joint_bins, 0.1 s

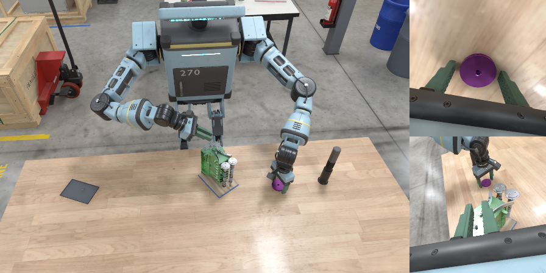R joints 75 38 -64 113 -95 45 -19, 455 7 271, 14 85 -50, 99 -17 0, 16. L joints 86 40 -97 68 -98 65 -40, 547 325 12, 0 0 -100, -94 -33 0, 76. Torso joints 474. Base. Camera 1338 -83 1191, -69 6 -72, 9 100 0

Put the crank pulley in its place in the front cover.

128 128 128 128 128 128 128 36 128 128 128 128 128 128 128 83 128 128 128 128
